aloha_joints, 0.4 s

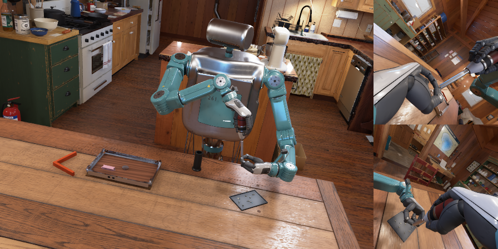R joints 74 7 -60 110 48 -83 39, 426 112 320, 5 17 -98, 65 74 16, 25, tips 14 24 124, 23 65 125, 5 64 125. L joints 16 25 -10 83 122 -72 3, 427 128 195, -42 -90 13, -91 42 3, 0, tips 19 -39 106, 21 -51 108, 6 -45 63. Torso joints 318. Base. Camera 1667 0 911, -89 -9 -44, -16 98 12
[0.283, 0.439, -0.181, 1.446, 2.134, -1.249, 0.044, 0.00, 0.019, -0.039, 0.106, 0.021, -0.051, 0.108, 0.006, -0.045, 0.063, 1.300, 0.119, -1.055, 1.923, 0.844, -1.456, 0.687, 0.26, 0.014, 0.024, 0.124, 0.023, 0.065, 0.125, 0.005, 0.064, 0.125, 0.318, 0.000, 0.000, 0.000]

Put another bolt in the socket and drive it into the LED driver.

[0.505, 0.431, -0.310, 1.190, 2.145, -1.522, 0.069, 0.00, 0.020, -0.045, 0.103, 0.021, -0.046, 0.105, 0.006, -0.045, 0.063, 1.300, 0.120, -1.055, 1.923, 0.843, -1.455, 0.687, 0.11, 0.016, 0.058, 0.111, 0.021, 0.049, 0.120, 0.006, 0.049, 0.119, 0.318, 0.000, 0.000, 0.000]
